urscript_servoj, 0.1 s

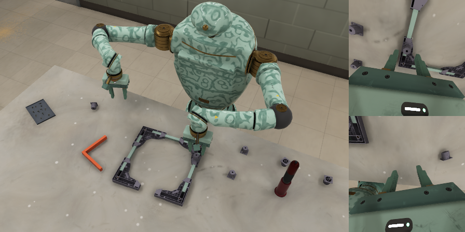R joints 102 76 -76 127 -127 122 -10, 428 -332 122, 0 0 -100, 34 -94 0, 50. L joints 110 31 -93 102 126 -107 111, 529 113 82, 0 1 -100, 10 -99 -1, 44. Torso joints 172. Base. Camera 1241 361 1134, -60 -30 -74, -44 90 0
servoj([1.7810, 1.3222, -1.3239, 2.2193, -2.2185, 2.1227, -0.1757]) # right
rq_move(139) # right
servoj([1.9173, 0.5326, -1.6310, 1.7747, 2.1986, -1.8622, 1.9327]) # left
rq_move(154) # left
set_torso([0.172])
set_base([0.000, 0.000, 0.0000])

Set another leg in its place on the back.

servoj([1.9323, 0.5307, -1.6310, 1.7715, 2.2191, -1.8709, 1.9352]) # left
